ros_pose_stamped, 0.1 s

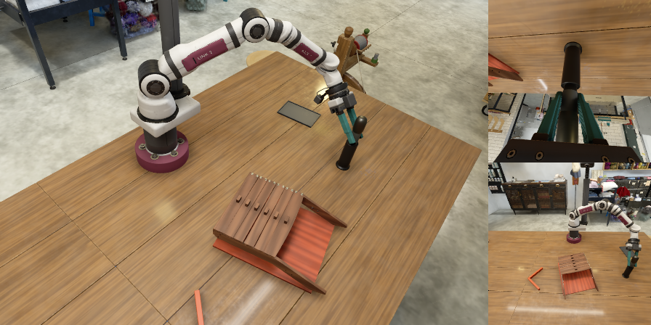R 465 396 132, 71 -12 -69, 17 99 0, 29. Camera 682 -484 829, -41 56 -72, 75 65 8
pose: {position: {x: 0.4652, y: 0.3965, z: 0.1321}, orientation: {x: 0.079, y: 0.917, z: -0.034, w: 0.390}}
gripper: {position: 0.0290}

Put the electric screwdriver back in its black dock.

gripper: {position: 0.0580}
